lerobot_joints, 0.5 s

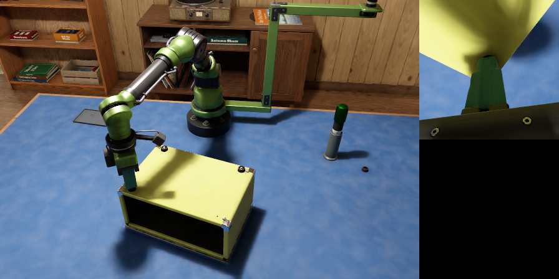R joints 1 43 -26 63 -10 93 12, 515 -130 171, 0 0 -100, 89 45 0, 0. Camera 1140 166 814, -78 -11 -61, -13 99 -1
{"j1.pos": 0.6, "j2.pos": 42.8, "j3.pos": -25.6, "j4.pos": 62.5, "j5.pos": -10.2, "j6.pos": 93.5, "j7.pos": 11.6, "grip.pos": 0}

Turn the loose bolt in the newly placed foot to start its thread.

{"j1.pos": -6.0, "j2.pos": 45.5, "j3.pos": -39.1, "j4.pos": 63.0, "j5.pos": -1.4, "j6.pos": 95.5, "j7.pos": 64.6, "grip.pos": 0}
